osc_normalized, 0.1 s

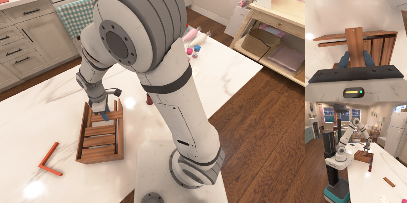R 284 374 174, -17 -3 -99, -97 -15 17, 43. Base. Head 0 58. Camera -7 150 759, 53 0 -85, 0 -100 0

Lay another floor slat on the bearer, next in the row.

[0.003, 0.065, -0.030, 0.000, 0.009, -0.009, 0.41, 0.000, 0.000, 0.000, 0.000, 0.000]
